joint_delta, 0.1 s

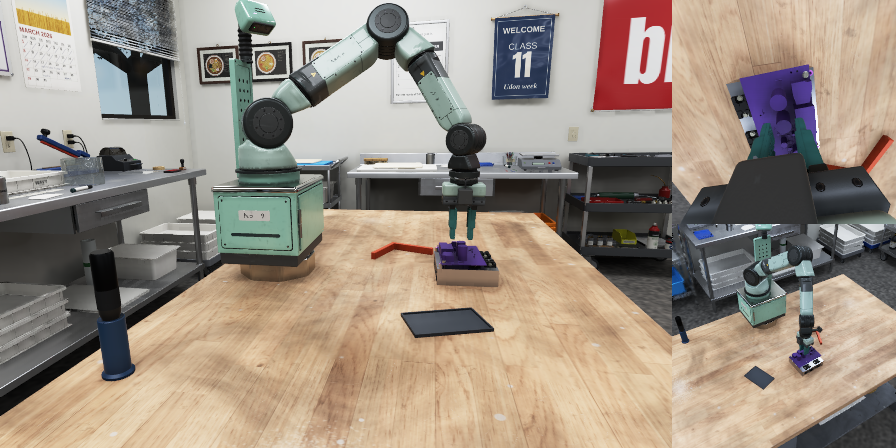R joints -26 50 -28 107 40 34 60, 465 11 110, -1 0 -100, -100 -5 1, 30. Camera 391 -1065 372, -21 95 -22, 98 21 -2

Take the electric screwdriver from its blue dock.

R504466488539488499485526
